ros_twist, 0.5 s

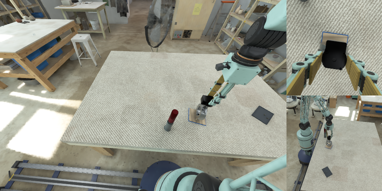R 500 -96 229, 1 -1 -100, 100 -10 1, 60. Base. Head 12 50. Camera 55 226 686, 63 13 -77, 21 -98 0

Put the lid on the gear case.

twist: {linear: {x: -0.001, y: 0.001, z: -0.005}, angular: {x: 0.00, y: 0.00, z: 0.00}}
gripper: {position: 0.051}
cmd_vel: {linear: {x: 0.000, y: 0.000}, angular: {z: 0.000}}
head: {pan: 0.00, tilt: 0.00}
